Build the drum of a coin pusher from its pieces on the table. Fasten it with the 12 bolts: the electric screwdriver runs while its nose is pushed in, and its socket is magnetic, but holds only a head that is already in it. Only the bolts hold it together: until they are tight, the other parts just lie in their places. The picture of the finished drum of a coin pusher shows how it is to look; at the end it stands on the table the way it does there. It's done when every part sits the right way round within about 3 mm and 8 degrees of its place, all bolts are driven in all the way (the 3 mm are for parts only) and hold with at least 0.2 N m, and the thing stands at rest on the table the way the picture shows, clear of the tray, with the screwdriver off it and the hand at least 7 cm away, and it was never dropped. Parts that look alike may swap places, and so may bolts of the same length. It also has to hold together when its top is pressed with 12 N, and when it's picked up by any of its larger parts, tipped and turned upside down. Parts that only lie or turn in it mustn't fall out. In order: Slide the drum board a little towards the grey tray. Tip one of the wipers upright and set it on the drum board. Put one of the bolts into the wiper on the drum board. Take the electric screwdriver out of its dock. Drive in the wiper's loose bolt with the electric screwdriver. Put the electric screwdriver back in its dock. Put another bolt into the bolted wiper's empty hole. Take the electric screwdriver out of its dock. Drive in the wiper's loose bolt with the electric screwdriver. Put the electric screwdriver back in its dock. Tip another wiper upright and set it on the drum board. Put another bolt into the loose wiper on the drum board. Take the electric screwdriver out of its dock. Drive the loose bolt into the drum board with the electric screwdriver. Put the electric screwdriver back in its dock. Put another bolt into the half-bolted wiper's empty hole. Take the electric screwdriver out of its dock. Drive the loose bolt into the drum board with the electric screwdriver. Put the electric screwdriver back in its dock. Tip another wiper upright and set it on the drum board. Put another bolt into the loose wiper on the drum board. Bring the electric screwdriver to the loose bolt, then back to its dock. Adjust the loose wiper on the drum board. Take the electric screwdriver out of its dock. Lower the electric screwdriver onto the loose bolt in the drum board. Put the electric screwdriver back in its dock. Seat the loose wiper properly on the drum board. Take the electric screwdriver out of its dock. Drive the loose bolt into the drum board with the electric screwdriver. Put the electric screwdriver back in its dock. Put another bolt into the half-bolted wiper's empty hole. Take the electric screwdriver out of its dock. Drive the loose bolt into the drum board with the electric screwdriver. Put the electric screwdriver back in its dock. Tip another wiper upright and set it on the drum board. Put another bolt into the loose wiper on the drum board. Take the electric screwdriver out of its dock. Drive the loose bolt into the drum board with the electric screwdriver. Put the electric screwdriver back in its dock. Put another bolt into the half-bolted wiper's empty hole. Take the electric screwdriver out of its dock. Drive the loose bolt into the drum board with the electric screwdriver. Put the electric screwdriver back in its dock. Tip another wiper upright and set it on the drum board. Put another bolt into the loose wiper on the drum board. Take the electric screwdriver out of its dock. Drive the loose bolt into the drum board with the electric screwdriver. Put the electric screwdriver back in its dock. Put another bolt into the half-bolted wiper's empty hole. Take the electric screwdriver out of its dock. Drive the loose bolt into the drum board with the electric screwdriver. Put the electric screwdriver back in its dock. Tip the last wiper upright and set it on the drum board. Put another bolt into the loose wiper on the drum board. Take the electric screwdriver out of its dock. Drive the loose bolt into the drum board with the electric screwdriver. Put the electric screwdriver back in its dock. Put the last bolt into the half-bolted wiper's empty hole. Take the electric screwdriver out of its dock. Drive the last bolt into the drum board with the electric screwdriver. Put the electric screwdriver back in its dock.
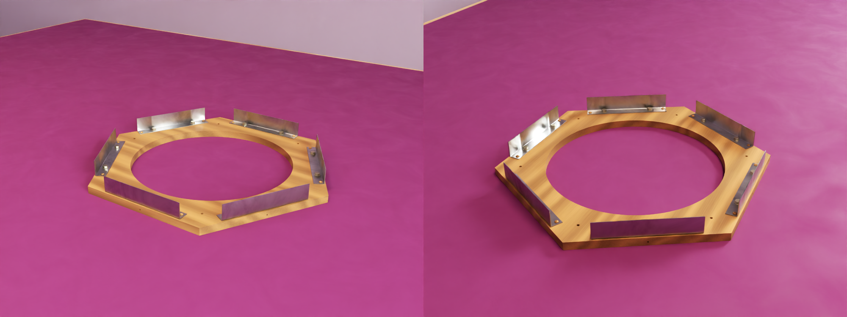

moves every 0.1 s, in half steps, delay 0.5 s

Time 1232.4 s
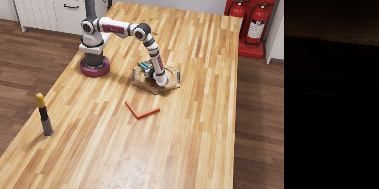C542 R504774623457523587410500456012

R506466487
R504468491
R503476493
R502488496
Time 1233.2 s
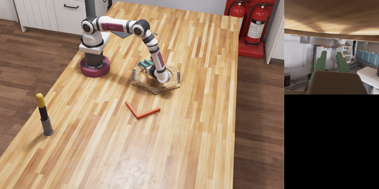C542 R505766620457524587410500456022

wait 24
R500498500
R502496487
R506492469
R501486443496502498500
R488482422494504495500
R476480407489506490500
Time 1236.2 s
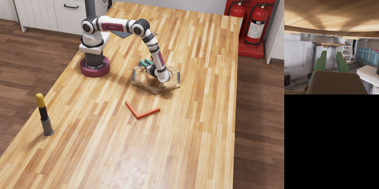C542 R505766620457524587410500456022

R465482401483508485534
R456482402477512483500
R450480404475514482500
R447480406473514483500
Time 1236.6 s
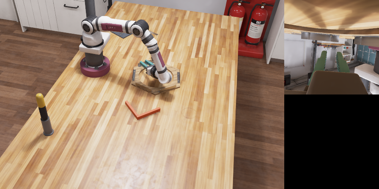C542 R506764614458525587410500456022

R442482406469514485500
R439482409467516486500
R435480412465516486500
R433480413464516487500
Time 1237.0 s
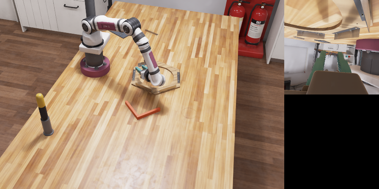C542 R498759592469540586407506464041

R430482414464518492500
R427484415463518494500
R425484416461518495500
R424482418460520496500
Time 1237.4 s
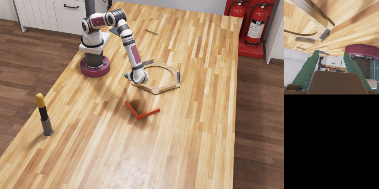C542 R486755573486561578404510474056

R423482419461520499500
R420484420459520503500
R420484422460522505500
R419482424460522505500
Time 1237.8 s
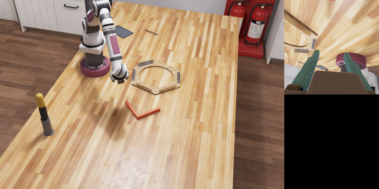C542 R472752556500579561402512485056

R415482427459522507500
R412482429460522510500
R410482433459524512500
R408482437460524514500
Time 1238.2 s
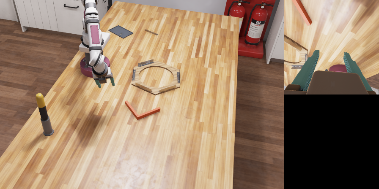C542 R456748539509593536401511497056

R407482440461524517500
R402484445465522519500
R397484451467520518500
R393484465473516514500
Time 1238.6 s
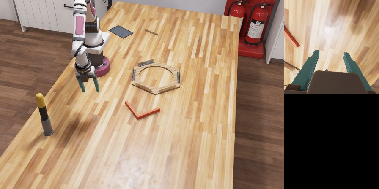C542 R441745527509599512401508508056

R391488477481512511500
R412504465
R441524437
R464530426
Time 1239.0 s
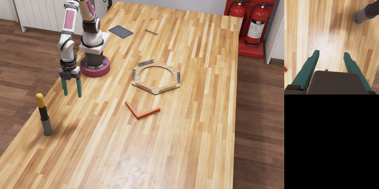C542 R422741515499599485403503523056

R477522432
R485510448
R489506466
R494504480
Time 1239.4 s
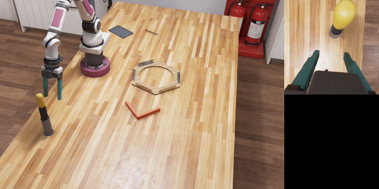C542 R400740506491596473405500531056

R496502489497500501500
hold
R498500499498500499460
R501500498500500500460
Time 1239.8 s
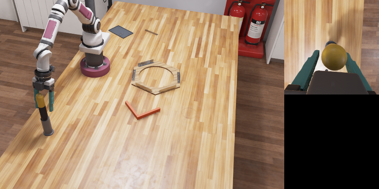C542 R395744494491596474405499531056

R501500498500500500460
R500500500500500500464
hold
hold
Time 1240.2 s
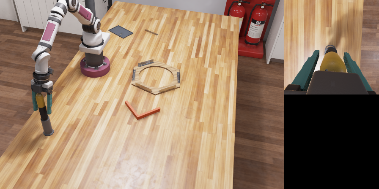C542 R394744492490596473405499531056

hold
hold
hold
hold
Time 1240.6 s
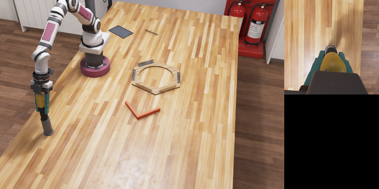C542 R395744492491596473405500531031

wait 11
R500488500
R500468500
R500444500
R500422500
R500420500
R499426497
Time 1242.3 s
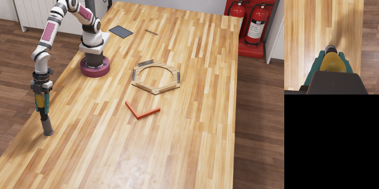C542 R394744492491596472405500531031

R501444498
R504456497
R514472498
R529484498
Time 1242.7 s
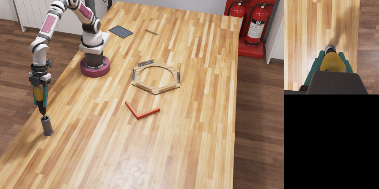C542 R394730492490596473405499531031

R546494506500494500500
R559498515502482501500
R574500526505464503500
R588502537507446503500
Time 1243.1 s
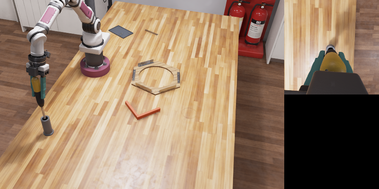C542 R396721492490596473405499531031

R597504548510434502500
R598506555510426502500
R597506561510422502500
R595508565509422504500
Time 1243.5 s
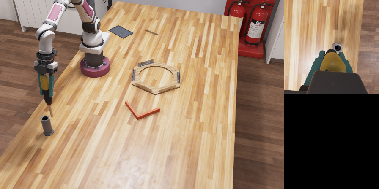C542 R407720494492596473402497519031

R591508570509422504500
R589508573508424502500
R586506576508424502500
R585506578508424502500
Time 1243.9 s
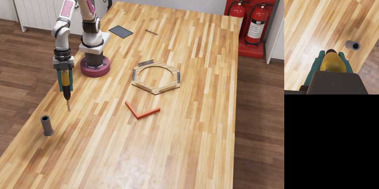C542 R427722505502597477405495469031

R581506581508422502500
R579506586506422501500
R575508589507422499500
R570508591507424499500
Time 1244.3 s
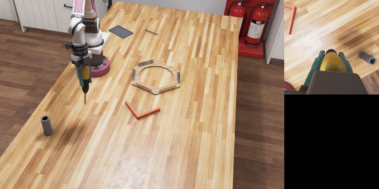C542 R446724519509599485435494425031

R567508592507424499500
R566508593507422499500
R565508597508420497500
R562506598506422496500
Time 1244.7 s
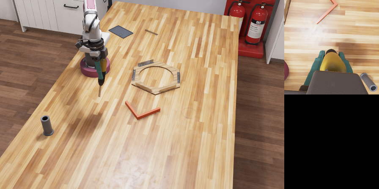C542 R462726536512599495483497401031

R558506596508422497500
R556506597508422497500
R552506595509422495500
R552506595509422495500
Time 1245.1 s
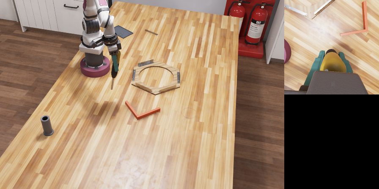C542 R476728555511599506538501407031

R550508595511420496500
R549508594512420494500
R546506595512422494500
R545508597512424494500
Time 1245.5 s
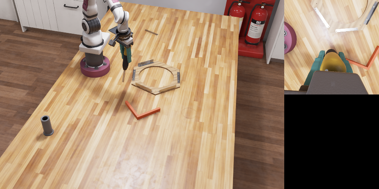C542 R488729575506599514581504441031

R543510600513426495500
R542512602513432495500
R534512600511448496500
R523512591508472497500
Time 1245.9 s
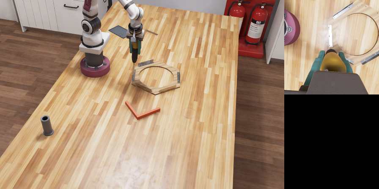C542 R498731594497598521600504493031

R512514568505490498500
R504518537
R499516515
hold
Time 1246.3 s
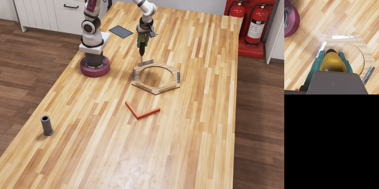C542 R506734615488596524592502539031

hold
hold
hold
hold
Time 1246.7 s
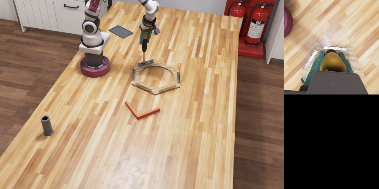C542 R507738624488596526590500544031

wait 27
R500500500
R493508501
R484516501
R482518500
hold
R497502501
hold
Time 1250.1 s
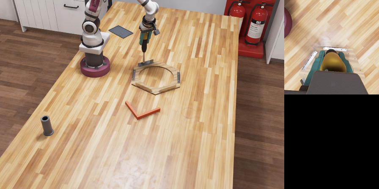C542 R507738624488596526590500543031

R500498500
hold
hold
hold
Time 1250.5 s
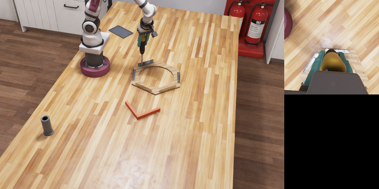C542 R505741625488596526590500543031

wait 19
R501498498502500501500
hold
hold
hold
hold
hold
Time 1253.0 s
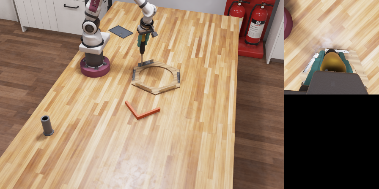C542 R505741625487596526590500544031

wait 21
R500502500
R500506500
R500506500
hold
hold
hold
